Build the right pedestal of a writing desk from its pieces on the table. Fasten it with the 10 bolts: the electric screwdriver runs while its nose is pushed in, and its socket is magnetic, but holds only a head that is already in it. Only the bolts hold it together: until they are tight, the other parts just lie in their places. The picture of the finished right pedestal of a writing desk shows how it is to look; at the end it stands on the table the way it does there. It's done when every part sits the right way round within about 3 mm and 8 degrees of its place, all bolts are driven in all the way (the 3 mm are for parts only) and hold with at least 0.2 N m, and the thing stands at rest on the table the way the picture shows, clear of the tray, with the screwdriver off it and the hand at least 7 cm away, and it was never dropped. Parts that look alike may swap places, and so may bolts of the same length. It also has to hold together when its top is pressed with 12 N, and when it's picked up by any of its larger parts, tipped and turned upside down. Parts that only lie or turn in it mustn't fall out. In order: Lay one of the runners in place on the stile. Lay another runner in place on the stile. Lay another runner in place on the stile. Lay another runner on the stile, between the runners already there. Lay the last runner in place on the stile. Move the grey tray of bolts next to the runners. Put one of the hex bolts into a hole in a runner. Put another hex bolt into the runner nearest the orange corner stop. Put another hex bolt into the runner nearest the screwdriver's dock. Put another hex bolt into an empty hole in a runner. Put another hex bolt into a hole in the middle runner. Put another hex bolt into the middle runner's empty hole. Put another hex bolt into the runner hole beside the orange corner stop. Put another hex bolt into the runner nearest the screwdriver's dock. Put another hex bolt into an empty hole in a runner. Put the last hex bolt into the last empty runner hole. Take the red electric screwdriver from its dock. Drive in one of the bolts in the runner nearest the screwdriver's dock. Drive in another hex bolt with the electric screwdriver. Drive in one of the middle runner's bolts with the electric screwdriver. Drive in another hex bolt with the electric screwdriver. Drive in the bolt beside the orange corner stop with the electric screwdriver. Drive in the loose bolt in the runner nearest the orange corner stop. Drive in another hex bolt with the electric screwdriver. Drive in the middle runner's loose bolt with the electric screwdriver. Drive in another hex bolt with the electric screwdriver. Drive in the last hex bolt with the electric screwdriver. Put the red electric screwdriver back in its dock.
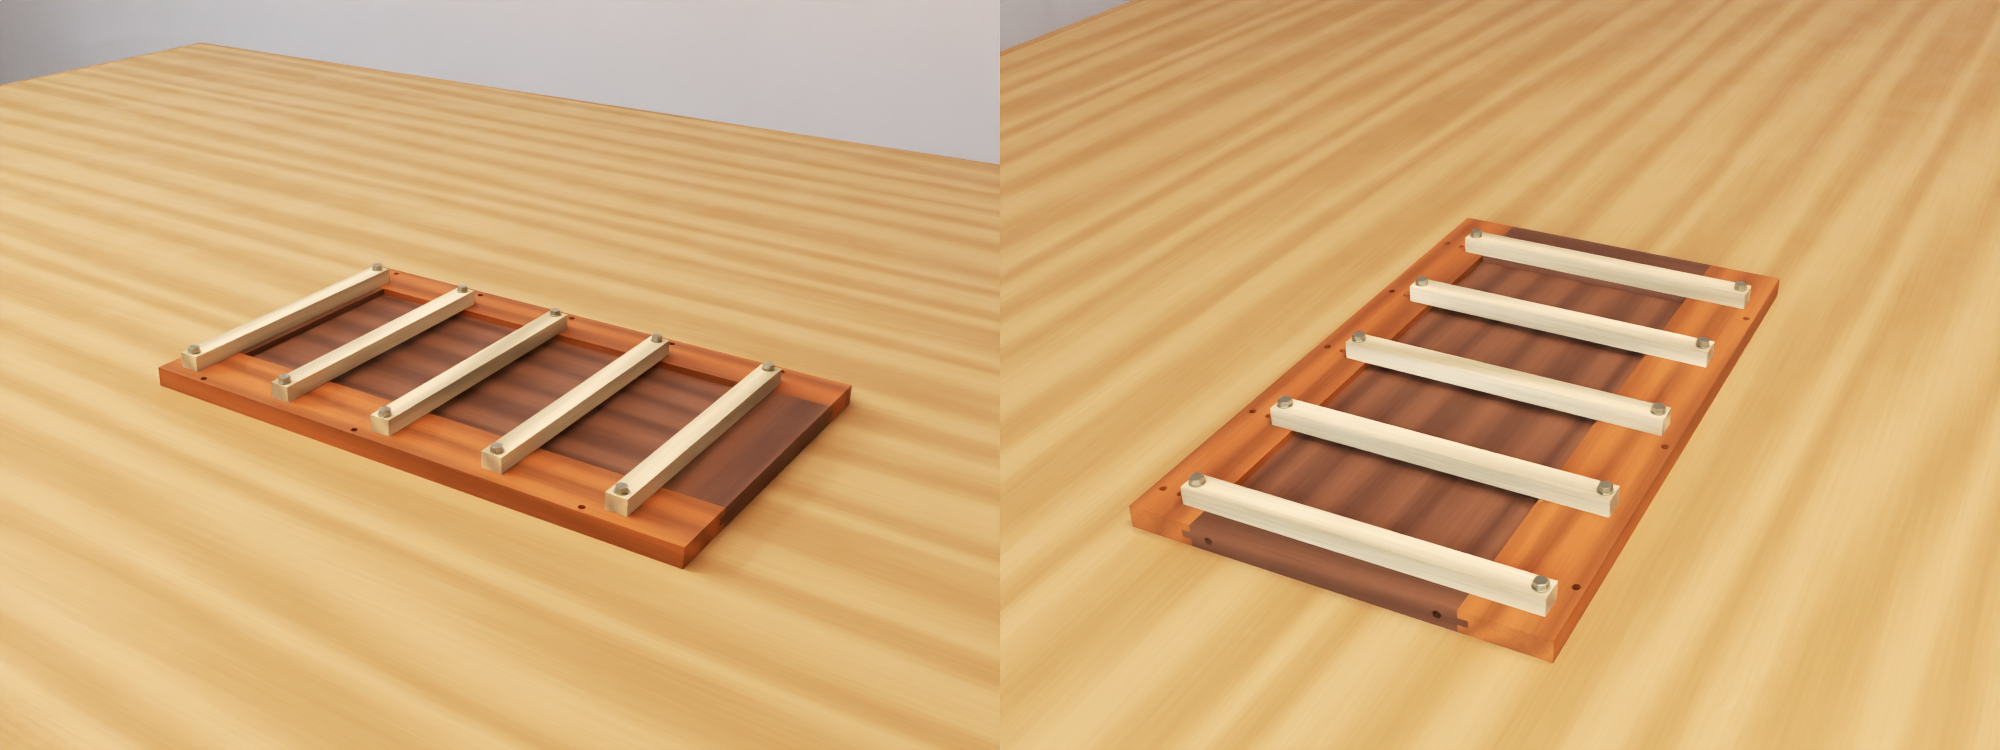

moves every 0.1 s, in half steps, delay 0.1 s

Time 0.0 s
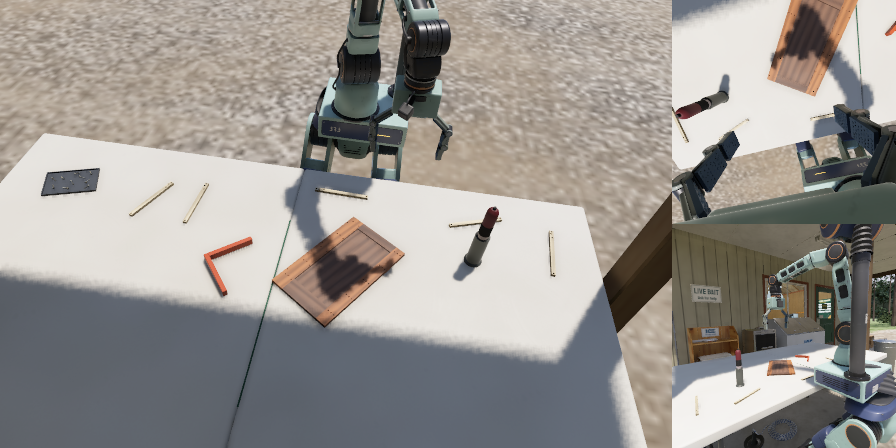C548 R550682467501600500401501514138e532596552

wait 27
B499503500
B496510500
B494518500
B491525500
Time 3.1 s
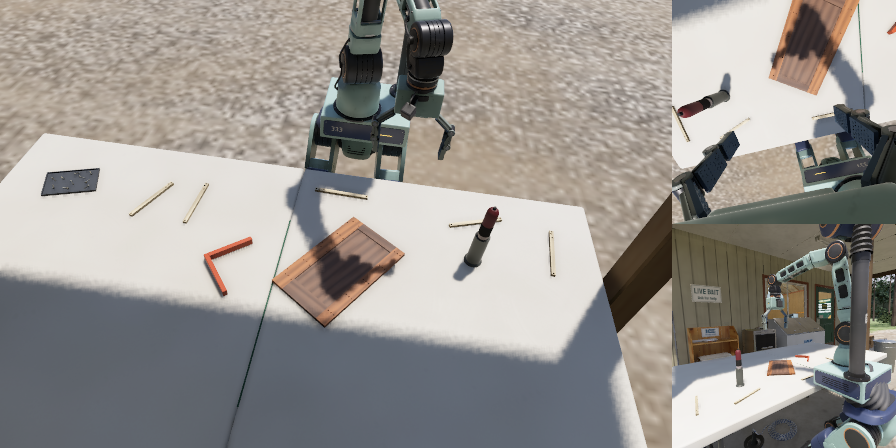C548 R553682468501600500401501514138e534596552

B490529500
B489531500
B489531500
B490527500
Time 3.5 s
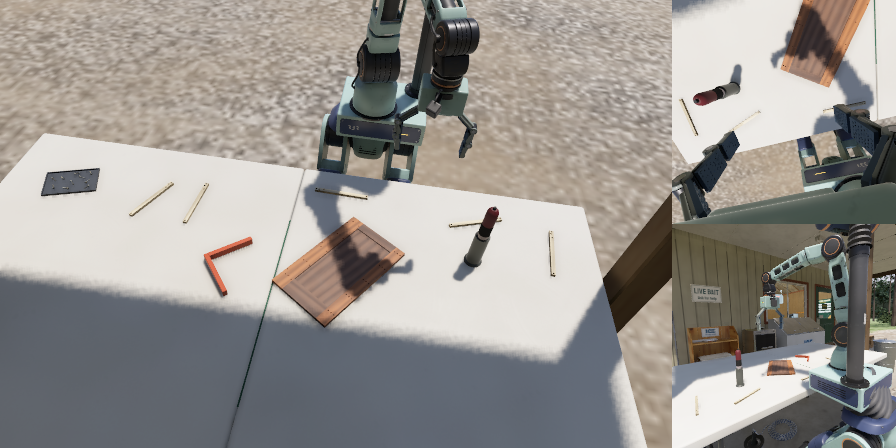C548 R566682470501600500401501514138e546596554

B492522500
B494515500
B497508500
hold
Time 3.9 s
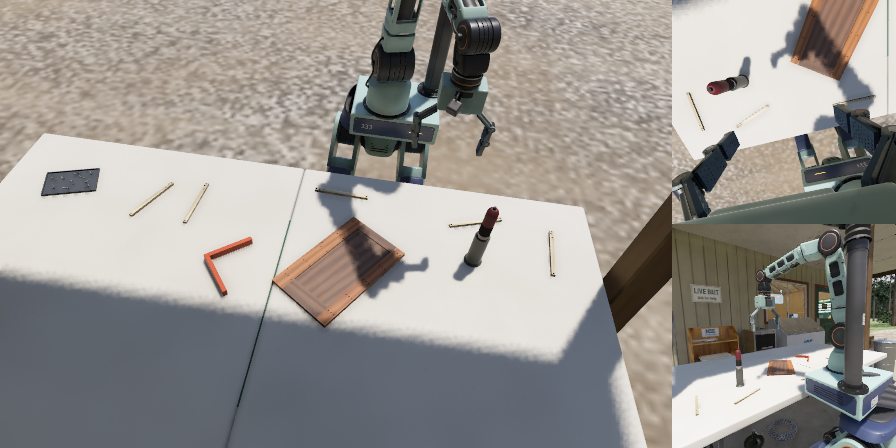C548 R576682472501600500401501514138e557596557

hold
hold
hold
hold
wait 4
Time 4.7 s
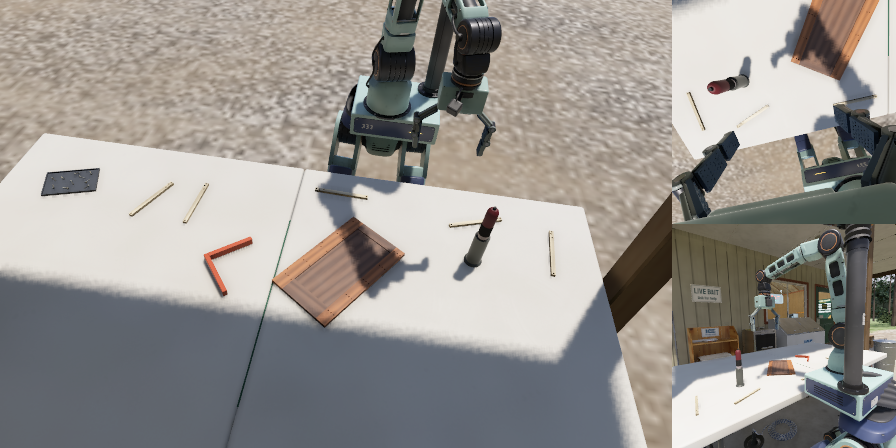C548 R575682472501600500401501514138e557596557

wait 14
R500500500500500500460
R504506501500498500460
R510516502500498500460
R523536507500494500460
R535554509500492500460
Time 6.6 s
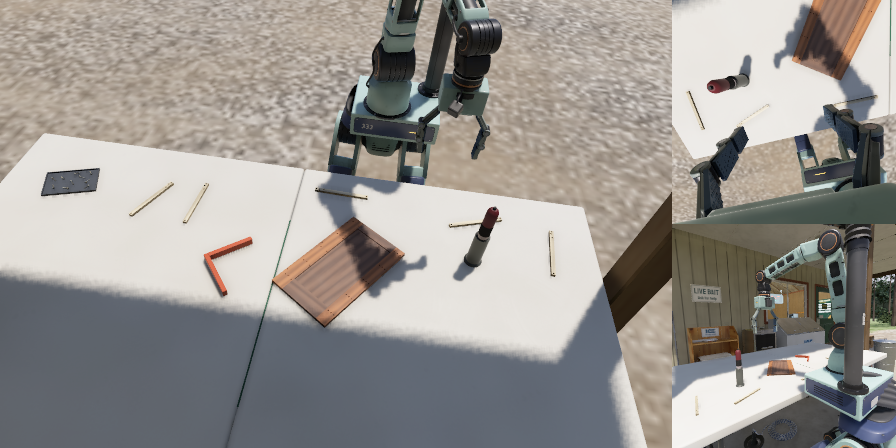C548 R576684472501600500401501513109e558596556

R544568513500488500460
R551580518500486500460
R555586519500486500460
R559586521500486500474
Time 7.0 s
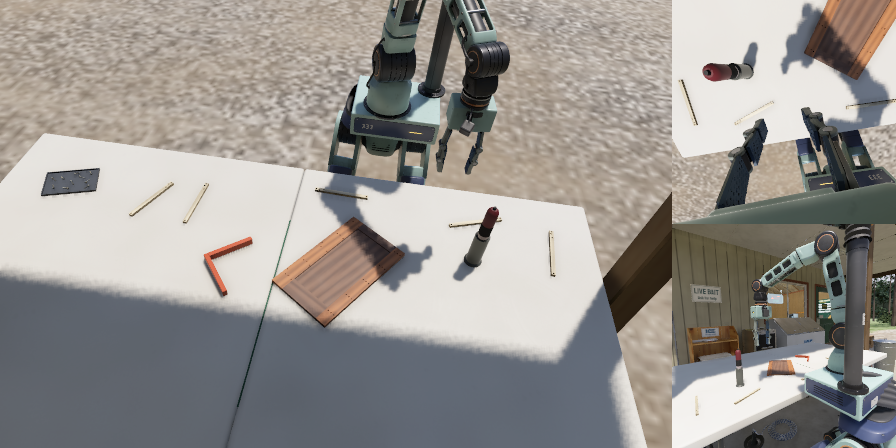C548 R586698475500600501400500505050e560596552

R559586519498486499500
R557586518498486499500
R556586515501486498500
R556588515501484498500
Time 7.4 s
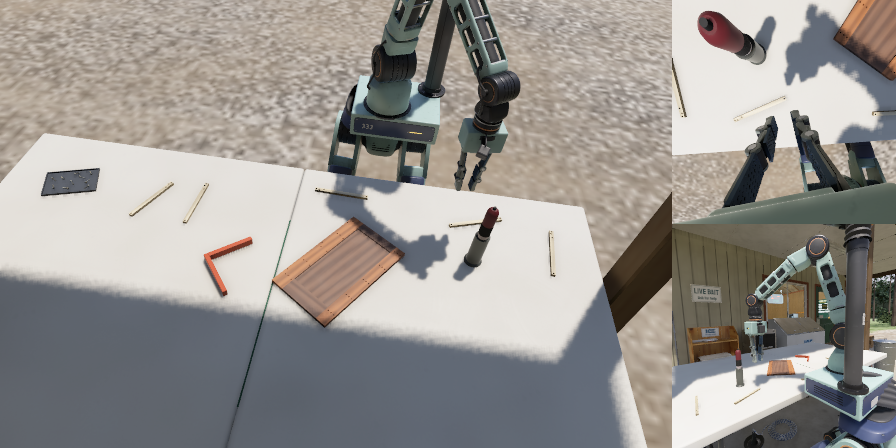C548 R598717479500600500400500494024e564599544

R554586515498486499500
R553582514498486499500
R542572512498488499500
R531564510501492498500
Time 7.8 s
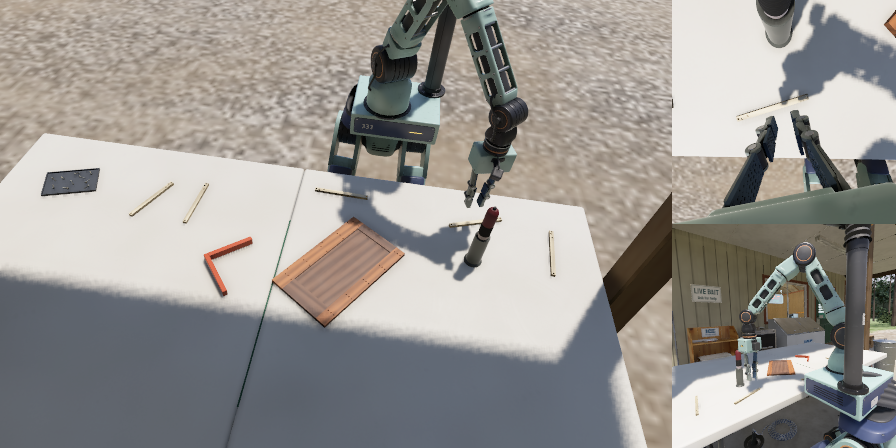C548 R610736482500600501401500483024e572605532

R517546507501496498500
R508530501
R502514501
R500504500
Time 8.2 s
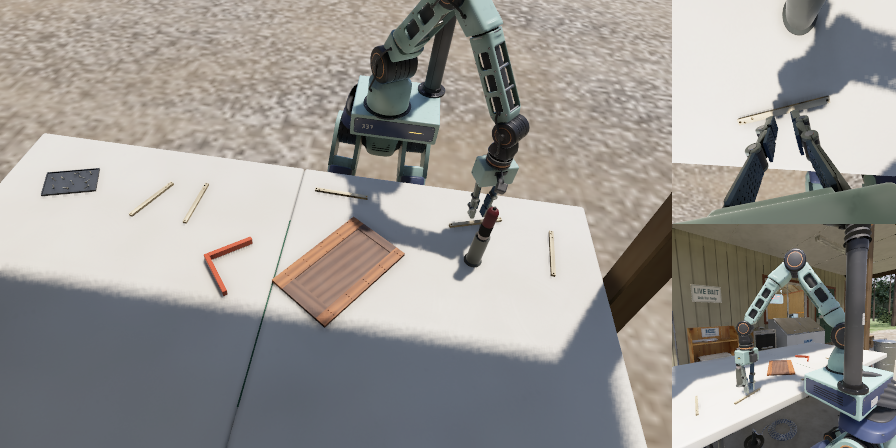C548 R615747483500600501402500479024e577610526

R500500500
hold
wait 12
R499504502
R500508504
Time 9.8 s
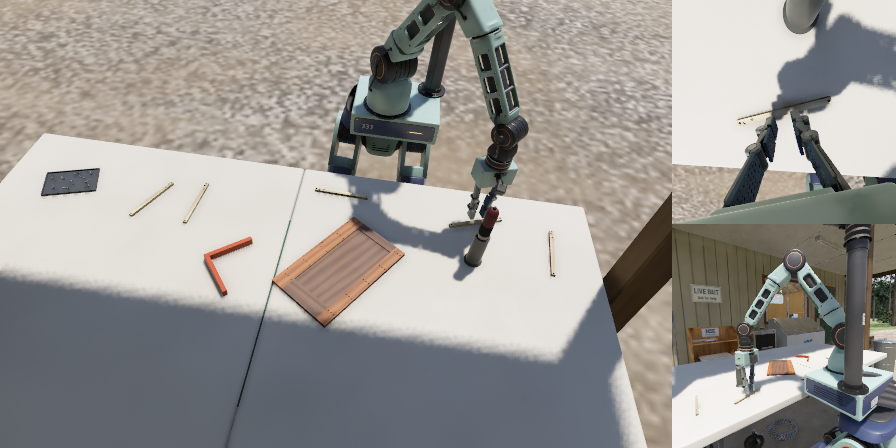C548 R615747483500600501402501479024e578610526

R500510504
R500510504
R499510504
R499510502
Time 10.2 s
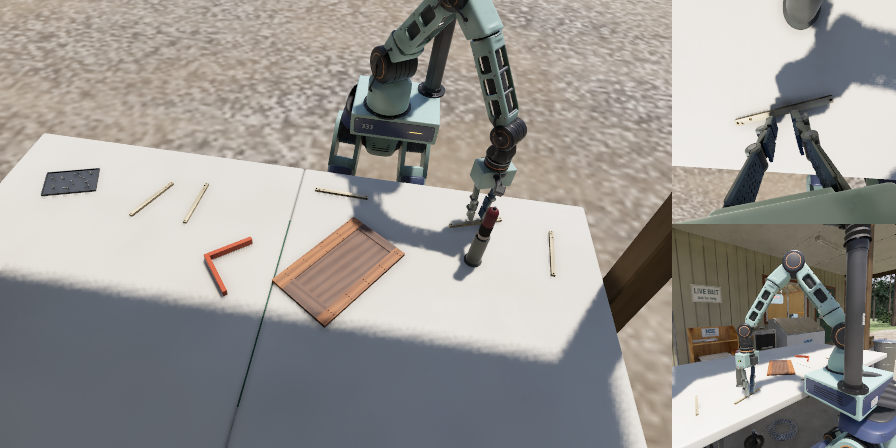C548 R615749484500600501402501479024e578611525

R500508500
R500506500
R501504503
R500502506
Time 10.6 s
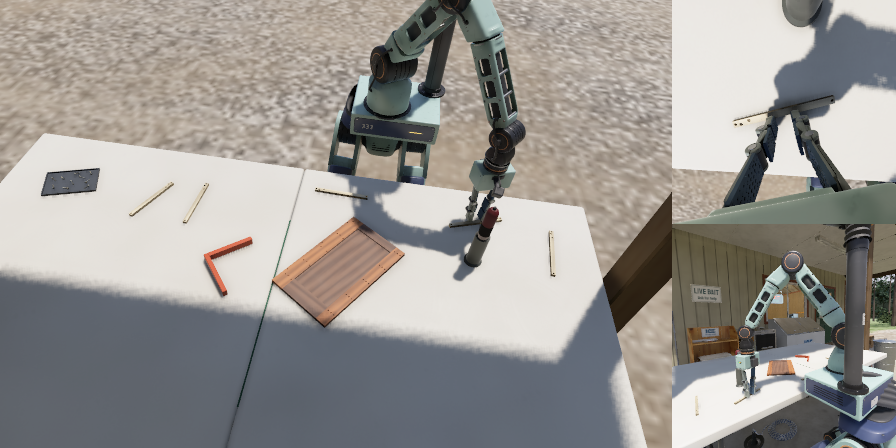C548 R615751484500600501402501479024e579611524

R499502508
R499502508500500500500
R499504508
R498504510
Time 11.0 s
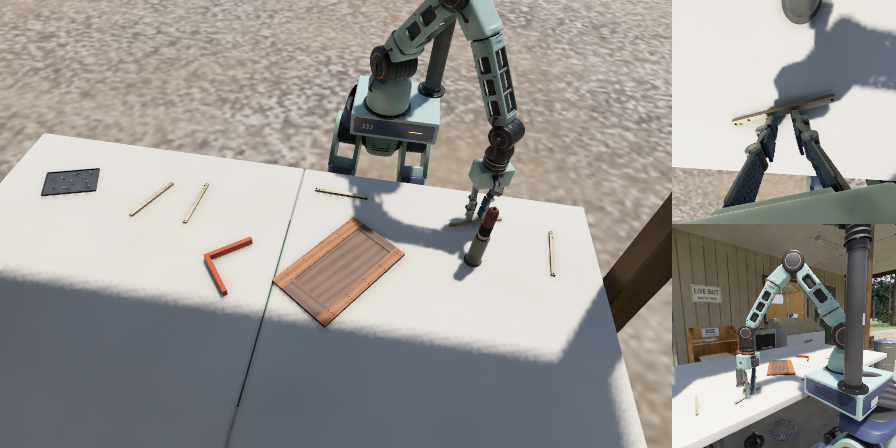C548 R615751485500600500402500479024e579611525

R498506510
R499504508
R499502508
R499498508
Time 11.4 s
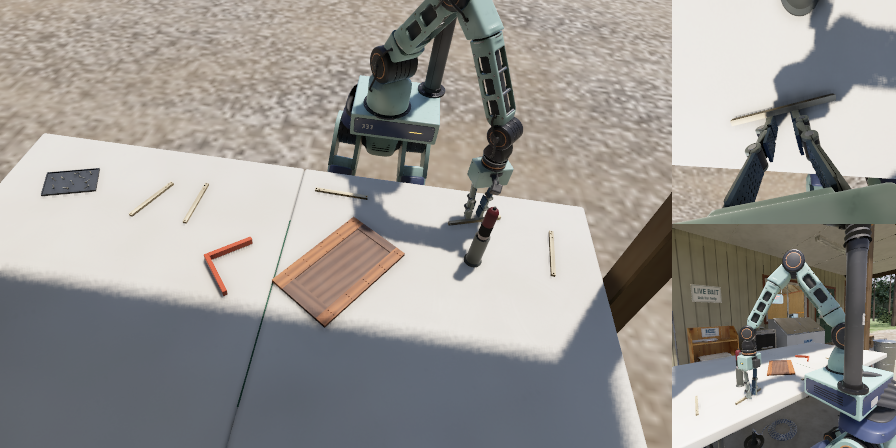C548 R614751487500600500402500479024e579611526

R500498506
hold
hold
hold
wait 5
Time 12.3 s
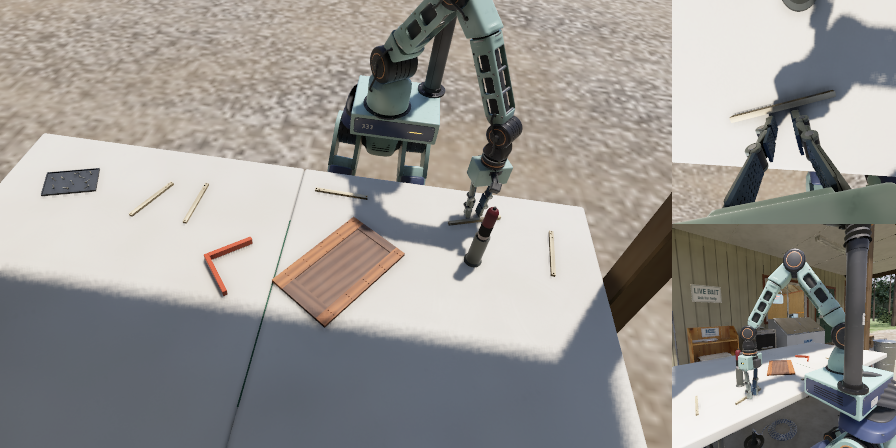C548 R614751488500600501402500479024e579610526

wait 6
R498498499
R498494499
R500492500
R501490496
R502492490
